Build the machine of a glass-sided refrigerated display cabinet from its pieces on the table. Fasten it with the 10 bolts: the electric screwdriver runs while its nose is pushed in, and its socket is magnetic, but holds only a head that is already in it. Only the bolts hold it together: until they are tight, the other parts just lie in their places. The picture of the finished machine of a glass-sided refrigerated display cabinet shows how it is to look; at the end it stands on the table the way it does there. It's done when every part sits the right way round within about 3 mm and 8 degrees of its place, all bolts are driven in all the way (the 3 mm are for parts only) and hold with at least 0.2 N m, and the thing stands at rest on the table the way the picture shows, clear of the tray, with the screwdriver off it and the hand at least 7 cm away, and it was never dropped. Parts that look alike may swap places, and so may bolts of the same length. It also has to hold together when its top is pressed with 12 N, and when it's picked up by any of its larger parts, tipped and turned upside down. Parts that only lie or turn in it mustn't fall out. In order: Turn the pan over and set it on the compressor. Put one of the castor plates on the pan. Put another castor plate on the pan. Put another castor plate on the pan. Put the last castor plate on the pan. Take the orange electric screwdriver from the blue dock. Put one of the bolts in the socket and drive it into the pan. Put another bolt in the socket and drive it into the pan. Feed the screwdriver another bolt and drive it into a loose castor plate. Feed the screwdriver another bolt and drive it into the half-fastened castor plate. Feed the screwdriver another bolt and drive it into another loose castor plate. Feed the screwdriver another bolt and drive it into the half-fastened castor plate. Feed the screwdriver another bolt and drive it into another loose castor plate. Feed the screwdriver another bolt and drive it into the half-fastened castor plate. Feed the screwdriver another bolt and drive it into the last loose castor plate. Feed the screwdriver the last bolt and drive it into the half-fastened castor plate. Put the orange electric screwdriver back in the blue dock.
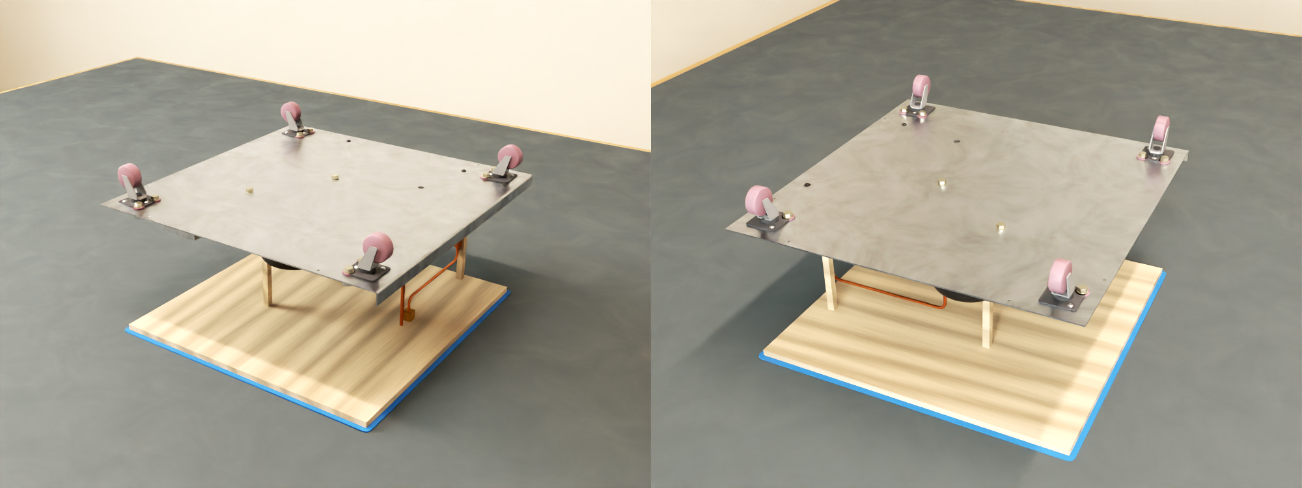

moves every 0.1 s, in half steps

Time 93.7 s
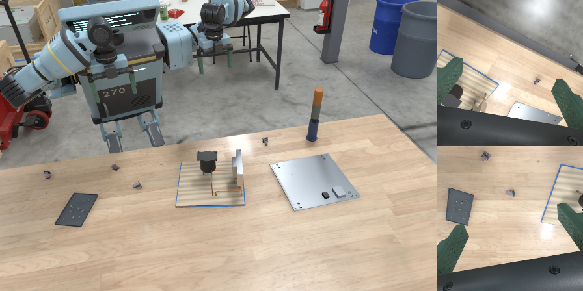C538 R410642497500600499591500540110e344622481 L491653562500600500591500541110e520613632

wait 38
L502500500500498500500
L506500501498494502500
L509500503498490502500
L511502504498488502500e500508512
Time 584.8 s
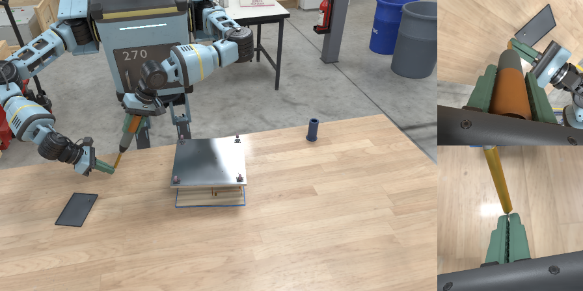C538 R398705476568571519527500404002e313630514 L420666481452587486427452451034e513613526

L501502506488524498500
L504502501477542496500
L504502497472554492500
L499500496468558489500
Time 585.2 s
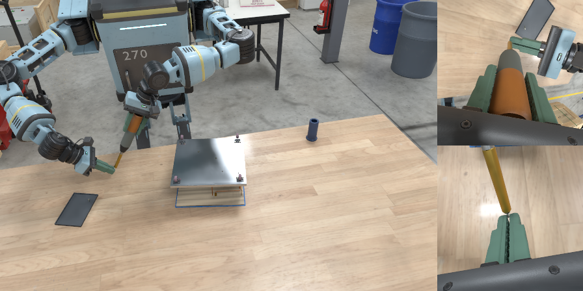C538 R398705476568571519527500404002e313630514 L420667481451586487415449486034e514615527

L495498497468560489500
R500498500500500498500 L494496499466560489500
L496496501466560489500
L498496502466560489500
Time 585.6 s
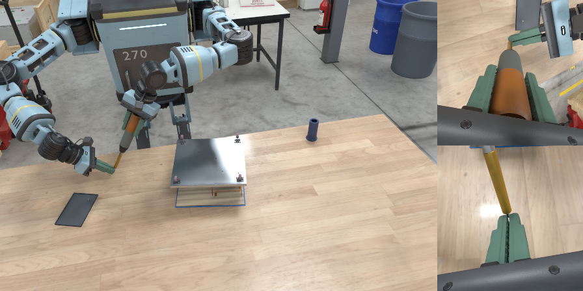C538 R398705476569570519527499404002e313630514 L419666481452587487416460537034e513615526

L498498502468562491500
L500498502468562491500e498498498
L498498502468560491500
L498498502468560491500
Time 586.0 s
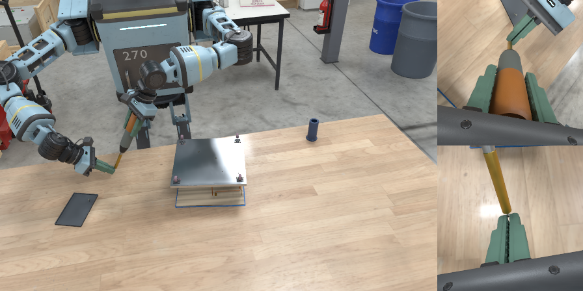C538 R398705476569570519527499404002e313630514 L419666481452587487441479578034e513615526

L498498502472554490500
L498498502477544494500
L498498502485528496500
L500498502494512499500
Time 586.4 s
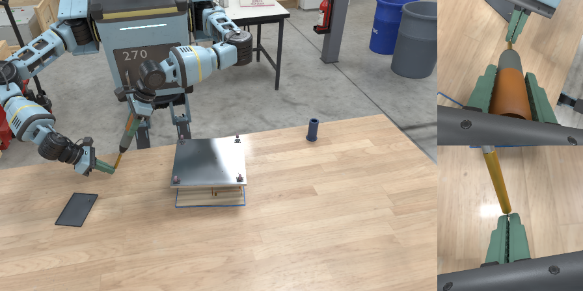C538 R398705476569570519527499404002e313630514 L419666481453587487464495593034e512616526

hold
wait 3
L500496500
L502494502
L505490503
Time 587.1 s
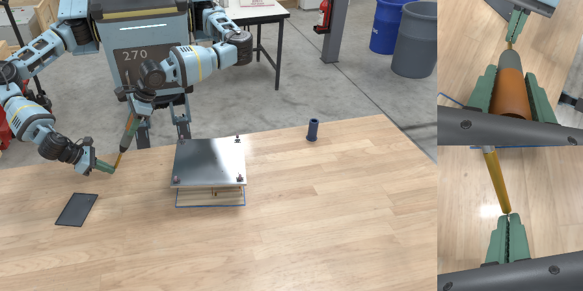C538 R399705476569570519527499404002e313630514 L419666481453587487464495593034e513616526

L507488505
L511486506
L511490504500500500500
L509496503
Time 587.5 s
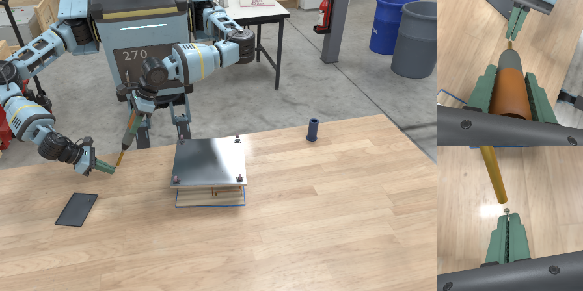C538 R398705476569570519527499404002e313630514 L421664482453587487464495593034e514615527

hold
hold
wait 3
L500498500498500500500
hold
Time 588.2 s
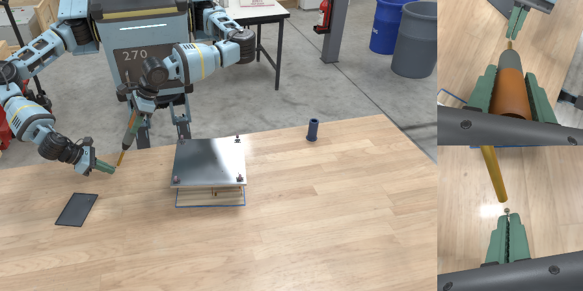C538 R398705476569570519527499404002e313630514 L421664482453587486464495593034e515615527

hold
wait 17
L498498500
L493498497
L491500495
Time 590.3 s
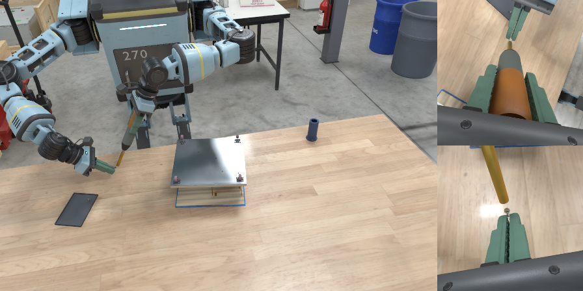C538 R398705476569570519527499404002e313630514 L421664482453587486464496593034e514615527

L489500496
L491500495
L495502497
L498502500
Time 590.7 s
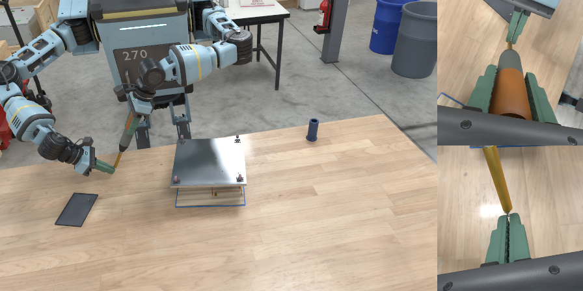C538 R398705476569570519527499404002e313630514 L419665481453587486464496593034e512615526

L497500505
hold
L498498498
L499498494
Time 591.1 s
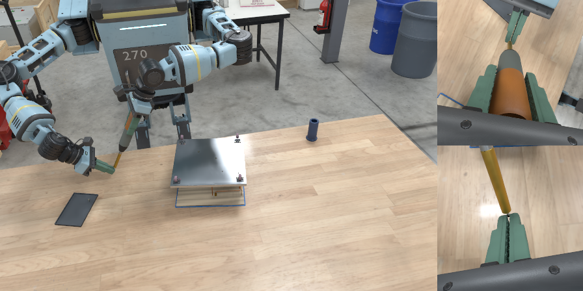C538 R398705476569570519527499404002e313630514 L418665481453587486464496593034e512615526

L503500493
L506502499500498502500
L505502503505492503500
L501502506511482502500
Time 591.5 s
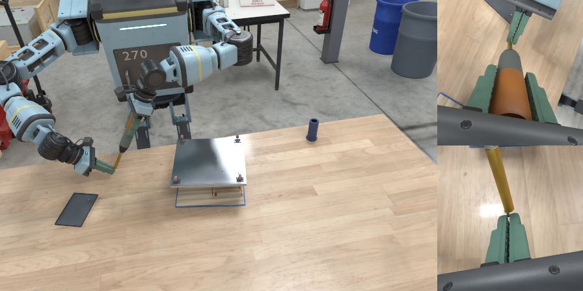C538 R398705476569570519527499404002e313630514 L419666481453587486462494592034e513616526

L499500504519464505500
L496498503528450510500e498492498
L498498498532442511500
L501496496532440511500
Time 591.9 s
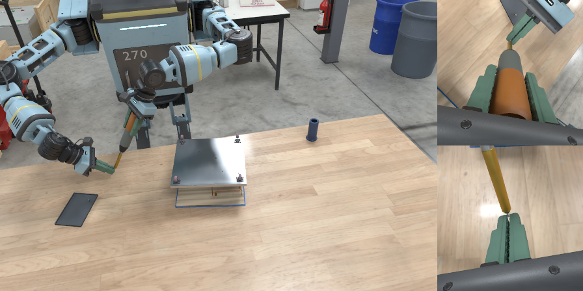C538 R398705476569570519527499404002e313630514 L419666481453587487434476571034e512614526

L503498495532440511500
L504500497532440511500
L504502499530440511500
L502500502530440511500
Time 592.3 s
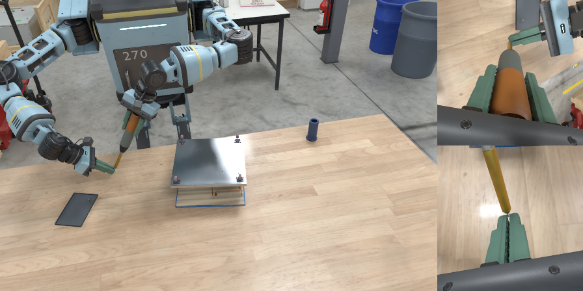C538 R398705476569570519527499404002e313630514 L420666481452587487414457528034e513615526

L502500502532438511500
L500500502532438511500
L500498502532440511500
L502498500532444509500e500490500
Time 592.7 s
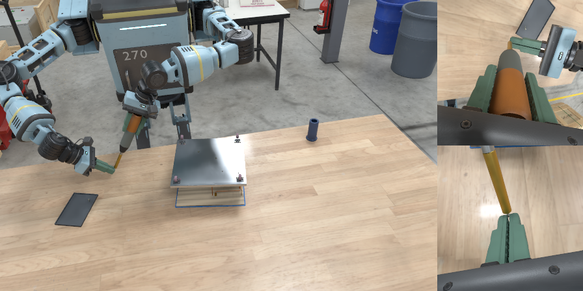C538 R398705476569570519527499404002e313630514 L420667481452587486416450477034e514615526

L502498500526454508500
L500498502517466507500
L500498502509482503500
hold
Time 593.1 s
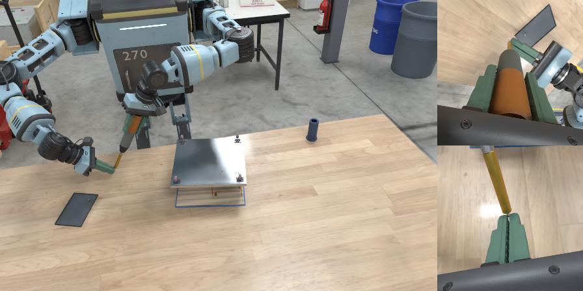C538 R398705476569570519527499404002e313630514 L420667481452587486428452450034e514613526

hold
hold
hold
L500498500496510499500
L498498500483534495500
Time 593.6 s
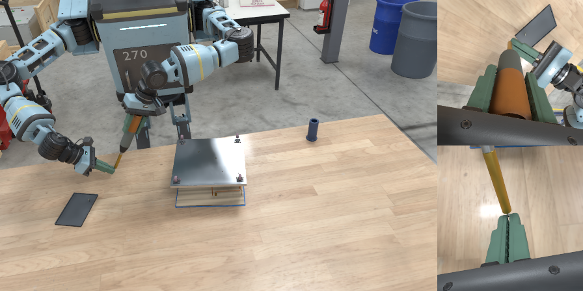C538 R398705476569570519527499404002e313630514 L420667481452587486426452452034e513613526

L496498501470552493500
L498498500468560491500
L498498500468560491500
L498498500468560491500
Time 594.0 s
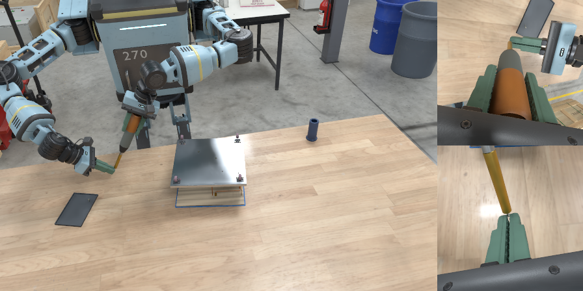C538 R398705476569570519527499404002e313630514 L419667481453587486412452497034e513614526

L498496502466562491500
L498496502468562491500
L498498502468560491500
L496498501468560491500
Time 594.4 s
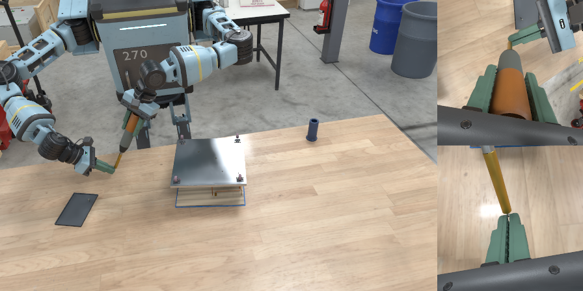C538 R398705476569570519527499404002e313630514 L419666481453587486420464547034e513615526

L498498500472552492500
L498498500485528496500
hold
hold
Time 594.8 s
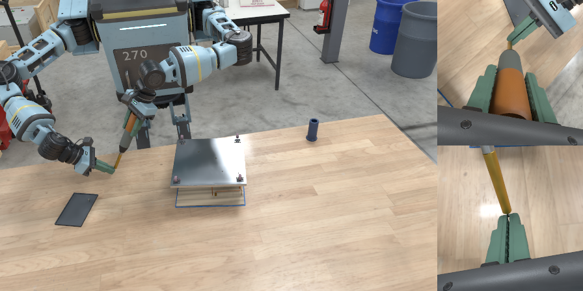C538 R398705476569570519527499404002e313630514 L419666481453587486432474569034e512615526

hold
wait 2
R500500502500500500515
R500500502500500500511
R500500500
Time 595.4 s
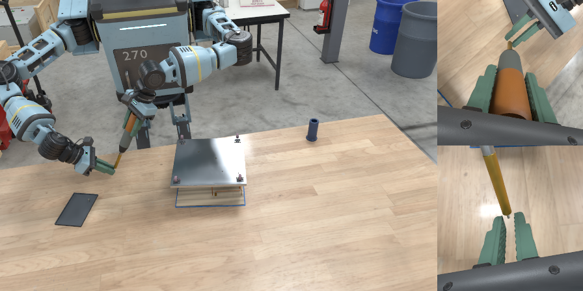C538 R398705476569570519527499404013e313630514 L419666481453587487432474569034e512616526

hold
hold
R498502500 L502494502
R494502499 L504492501
R485504494492494503500 L512484498500502498500
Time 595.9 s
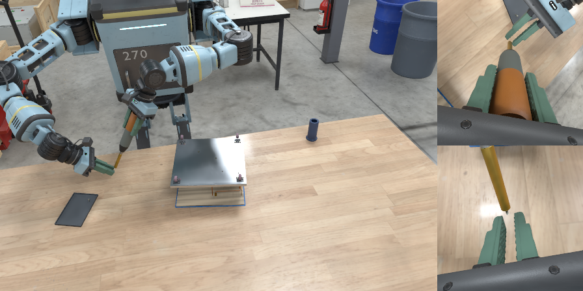C538 R397705475568570519528499404013e313631514 L419666481453587487432474569034e513615526

R478510491483484505500 L523476492501502494500
R473516486469470511500e503486493 L539466481502500488500
R467522485458456517500 L554460471505500483500e496458501
R464524482451442520500 L566454457508498476500
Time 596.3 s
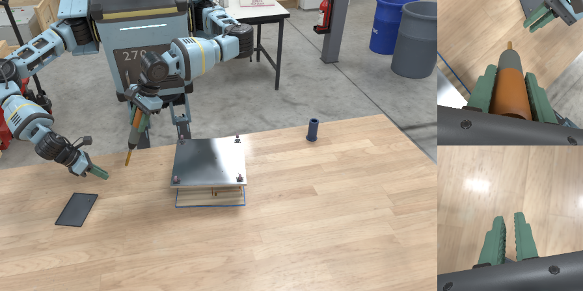C538 R391709472556581516553480417013e313628513 L429658476463592490430479569034e513610526

R462524480447432523500 L573450449507498470500
R462530480450426527500 L575456449509500466500
R461526474454424530500 L575454449507500468500
R462526476461422531500e529482479 L571466454507500470500
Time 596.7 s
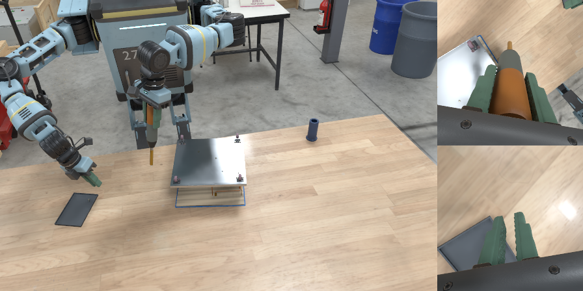C538 R383715467531595509591473468013e317626511 L445649465485599496427492568034e506600525

R462526478467420532500 L566486457506500473500
R462526480473424533500 L549512465505500479500
R464526482481430530500 L531530479504500485500
R474528488488446522500 L514538489
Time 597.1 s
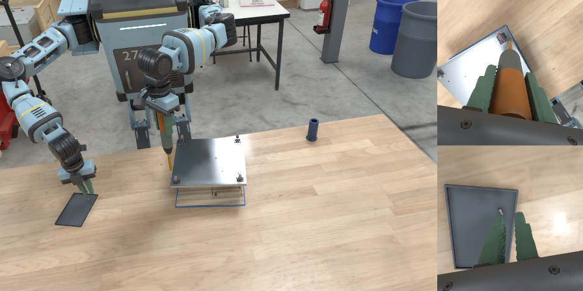C538 R375721463506600502597493525013e323624507 L454652459499600500426500568034e498599523

R485528492493464517500 L507534495
R491524495496480511500 L504526497
R498518500 L502518498
R498510500
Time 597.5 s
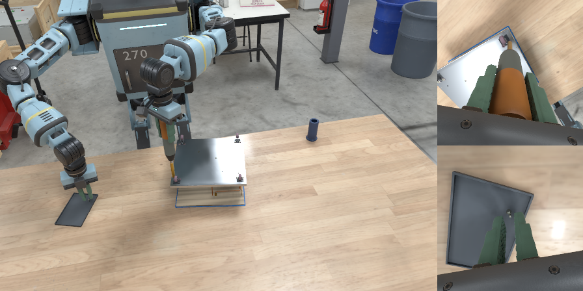C538 R373725463500600500593500537013e327626505 L454658458499600499426500568034e498603523

R500504500 L498500500
hold
hold
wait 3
L500498502500500498500
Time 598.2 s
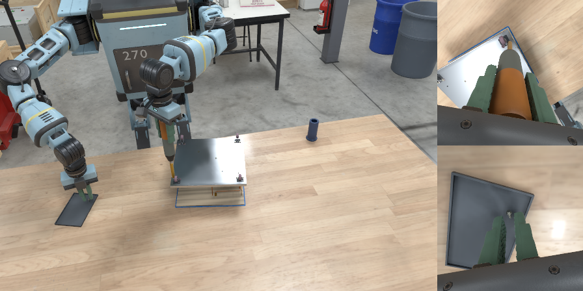C538 R373726463500600500593500537013e327626505 L454658458499600499426500568034e498603523

hold
L500496500
hold
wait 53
R498502502 L500500500
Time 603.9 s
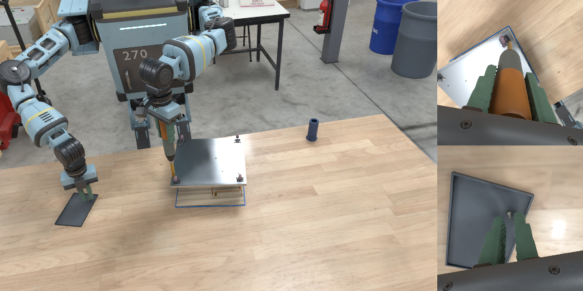C538 R373726463500600500593500537013e327626505 L454658458500600499426501568034e498603523

R499504504 L498504500
R497508509 L498504502
R496510511 L500502502
R495510509 L503500504
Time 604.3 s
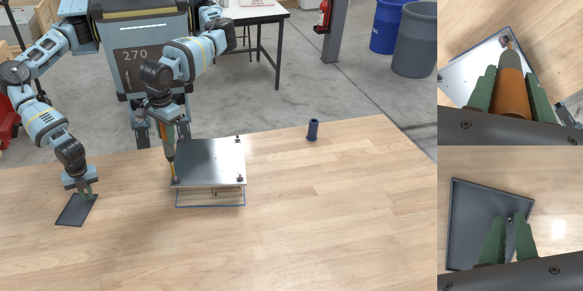C538 R373727464500600500593500537013e326627506 L454659458500600499426501568034e498603523

R497510507 L503500506
R498510502 L505502505
R500508500 L505500505
R500506500 L501500504
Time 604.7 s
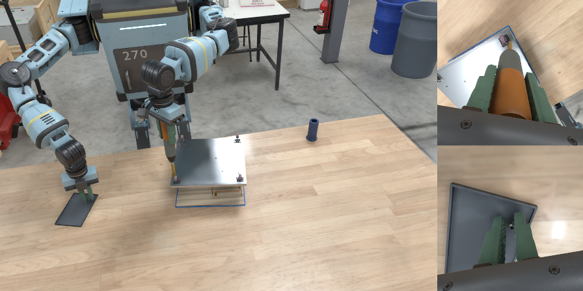C538 R373729465500600500593500537013e327628506 L455660459499600499426501568034e500603523

L498500498
R500502500
hold
hold
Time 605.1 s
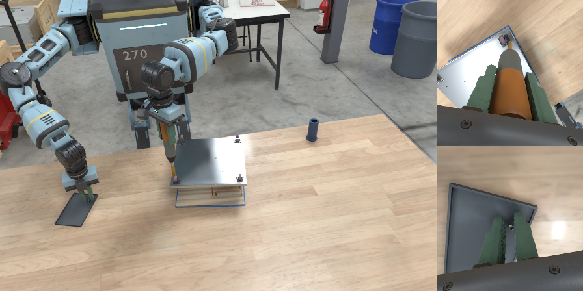C538 R373729465500600500593500537012e327628506 L455660459500600499426501568034e499604523

L500498500
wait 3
L500500500
L500502500
L500506500
R500502500500498500488 L500510500
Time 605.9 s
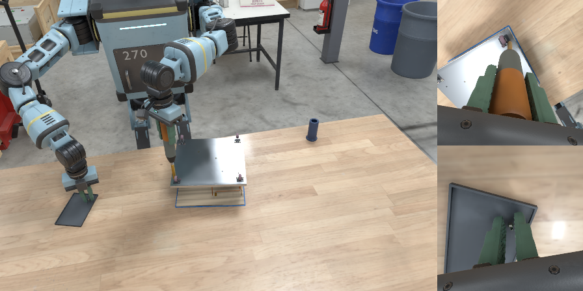C538 R373729465500600500593500537012e327628506 L455660459500600499426501568034e499604523

L500512498
R500502500500500500500 L500512498
L500512498
R500502500 L500512500
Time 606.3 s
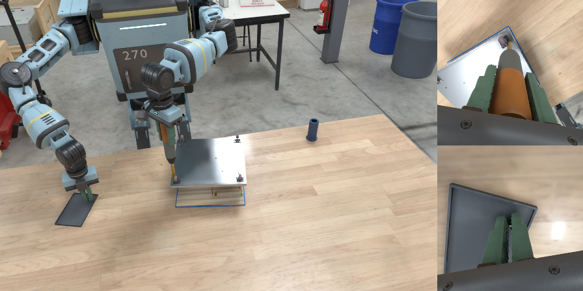C538 R373729465500600500593500537006e327628506 L454661459500600499426501568034e499604523

hold
hold
hold
R498502500
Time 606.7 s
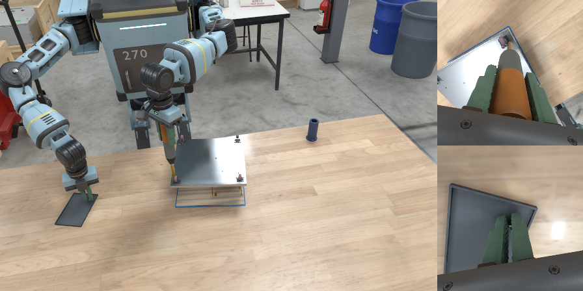C538 R373729465500600499593500537006e327628506 L454661459500600499426501568034e499604523

R496502501
R492502501
R488502502
R488500504 L500510498
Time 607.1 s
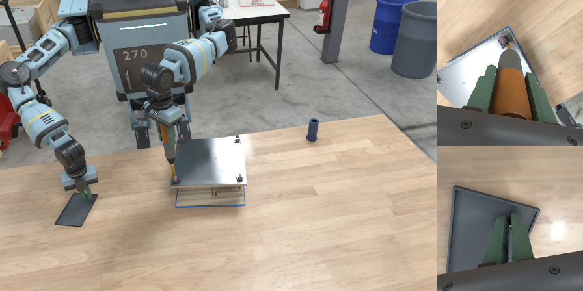C538 R371729465500600499593500537006e325628506 L454661459500600499426501568034e499604523

R490500504
R492500501
hold
R498500500500500500514 L500510500
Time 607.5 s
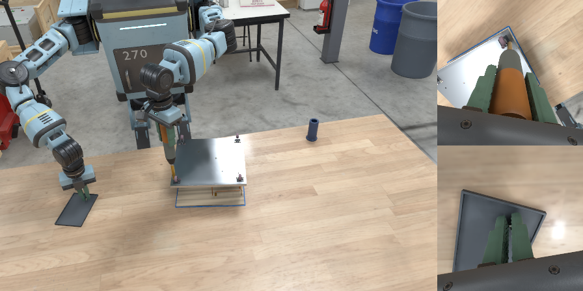C538 R370729466500600500593500537006e324628507 L454661459500600499426501568034e498605522

R498500500500500500507
hold
R500500498
L502510500
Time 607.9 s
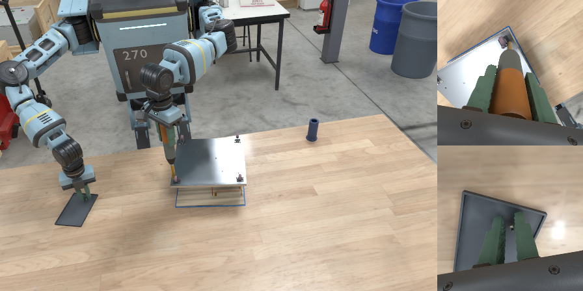C538 R369729466500600500593500537013e324628507 L454662459500600499426501568034e498605522

hold
hold
R501500496 L500510500
R503500493
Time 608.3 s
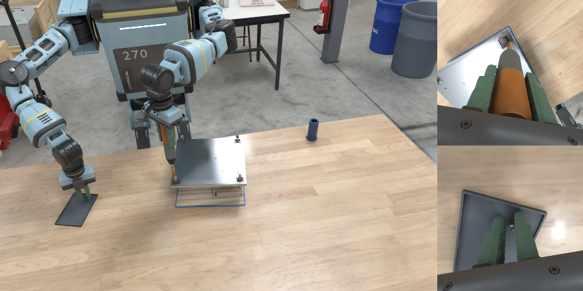C538 R370729466500600499593500537013e324628507 L454662459500600499426501568034e499605523

R504500489
R506502487e513498492
R508502485
R506500487 L500510500
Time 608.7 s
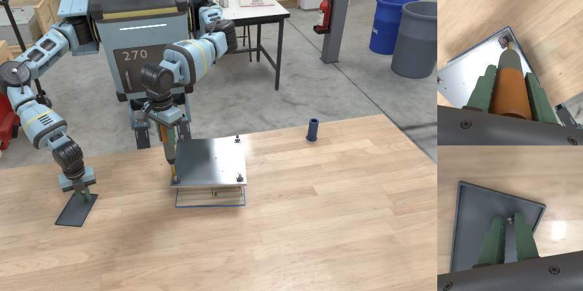C538 R371729464500600500593500537013e326628506 L454662459500600499426501568034e499605522

R506500489
L500510500
hold
hold
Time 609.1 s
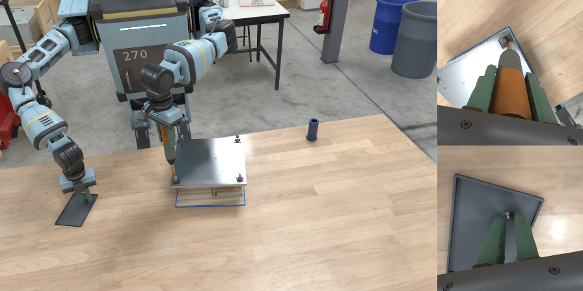C538 R371729462500600500593500537013e327628505 L454662459500600499426501567034e499605522

hold
R500500498
hold
hold
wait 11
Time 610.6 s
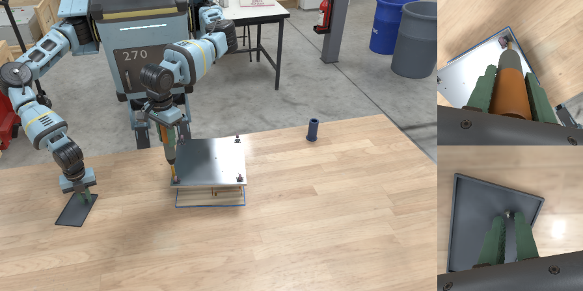C538 R371729462500600500593500537013e327628505 L454662459500600499426501568034e499605522

hold
hold
hold
hold
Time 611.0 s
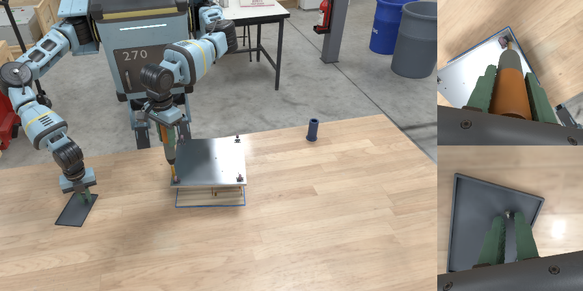C538 R371729462500600500593500537013e327628505 L454662459500600499426501568034e499605522

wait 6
L500508500
R500502500 L500506500
L500500500
R500504500500500500487 L500496500
L500488500
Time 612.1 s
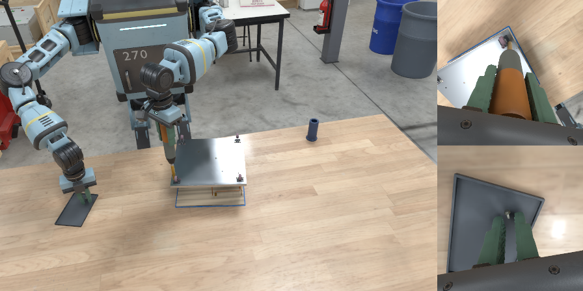C538 R371729462500600500593500537013e327628505 L454661459500600499426501568034e499604522

R498504500 L500478500
L500462500
L500456500
L500460498
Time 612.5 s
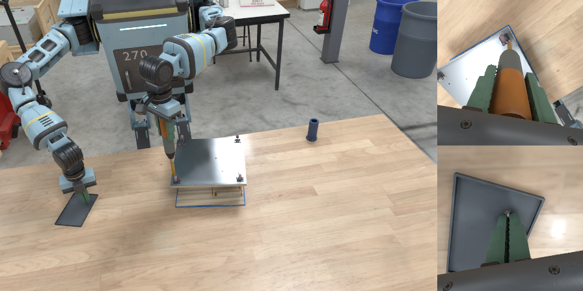C538 R371729462500600499593500537002e327628505 L454655459500600499426501568034e498601523

L500464498
R500502502 L500472498
R500500502 L500480500
R500492500 L500490500
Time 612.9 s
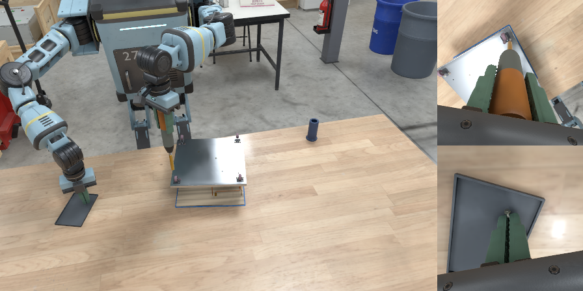C538 R371729462500600499593500537002e327628505 L454649458500600499426501568034e497598523

R500480498
R500468498
R500464500
R500472500
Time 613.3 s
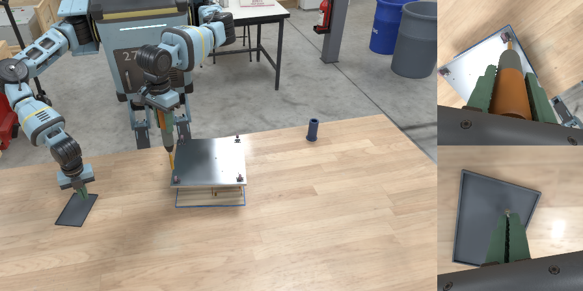C538 R371723462500600499593500537002e325624506 L454648458500600499426501568034e497598523

R500480500
R500490500
R500496500
hold
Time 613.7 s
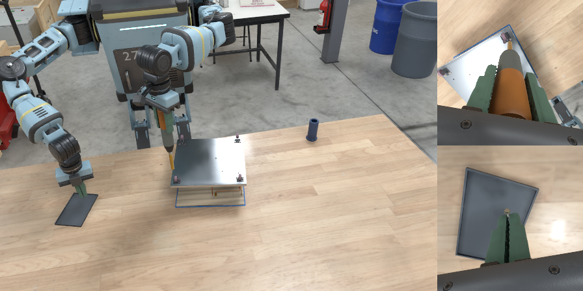C538 R371721462500600500593500537002e324623506 L454649458500600499426501568034e497598523

hold
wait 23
R502496502502504500500 L499496504
R513490506505510495500 L495490509498500502500
R528480511511522490500 L489484518495500507500
